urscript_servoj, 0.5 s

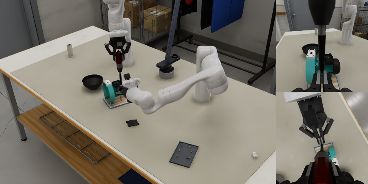R joints 40 39 -16 46 10 96 5, 459 79 341, 0 0 -100, 83 -56 0, 30. L joints -39 79 -67 92 -7 59 108, 467 102 171, -33 -91 -27, -94 34 0, 2. Camera 1416 1238 1095, -57 -61 -54, -71 70 -4
servoj([0.6897, 0.6781, -0.2749, 0.8024, 0.1723, 1.6752, 0.0888]) # right
rq_move(165) # right
servoj([-0.6874, 1.3792, -1.1637, 1.6011, -0.1149, 1.0241, 1.8847]) # left
rq_move(249) # left

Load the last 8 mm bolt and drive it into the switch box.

servoj([0.6887, 0.6761, -0.2753, 0.8069, 0.1718, 1.6708, 0.0886]) # right
rq_move(198) # right
servoj([-0.6885, 1.3828, -1.1646, 1.6010, -0.1150, 1.0239, 1.8880]) # left
rq_move(234) # left
